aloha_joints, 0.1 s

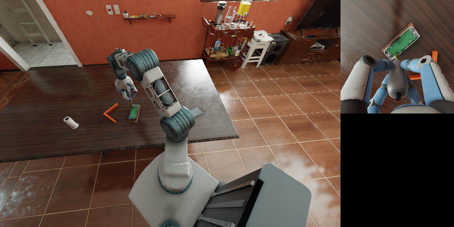R joints 51 -46 40 78 -2 62 -48, 632 -167 162, 2 1 -100, 72 69 2, 27, tips 0 -24 156, 24 0 157, 0 22 157, -23 0 156. Torso joints 592. Base. Head -48 53. Camera -10 108 795, 40 -45 -80, -74 -67 0
[0.889, -0.798, 0.691, 1.354, -0.027, 1.087, -0.832, 0.17, 0.000, -0.024, 0.156, 0.024, 0.000, 0.157, 0.000, 0.022, 0.157, -0.023, 0.000, 0.156, 0.592, 0.000, 0.000, 0.000, -0.837, 0.923]

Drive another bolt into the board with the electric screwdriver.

[0.891, -0.800, 0.694, 1.359, -0.029, 1.076, -0.831, 0.07, -0.001, -0.003, 0.145, -0.014, 0.011, 0.131, -0.006, -0.019, 0.127, 0.018, 0.010, 0.126, 0.592, 0.000, 0.000, 0.001, -0.836, 0.923]
